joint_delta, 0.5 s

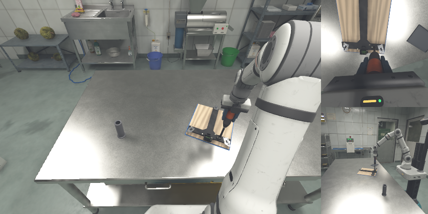R joints 21 22 110 0 48 -6, 515 -174 179, 1 0 -100, -27 -96 0, 36. Torso joints 455. Base. Head 0 43. Camera 6 151 731, 73 1 -69, 1 -100 0

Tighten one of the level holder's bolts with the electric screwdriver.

R499504499496503503464 B500500500
